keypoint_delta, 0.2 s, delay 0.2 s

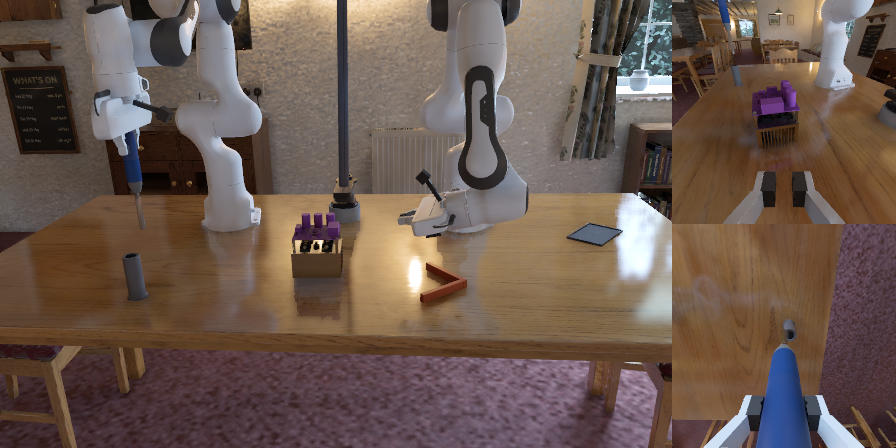R -457 232 1192, 2 100 0, -10 1 -99, 32. L 147 444 1265, -94 22 27, 28 0 96, 13. Camera 585, -1 34 94, 100 4 0

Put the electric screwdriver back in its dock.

R469524486495500468501500531 L500500500500500500500500500
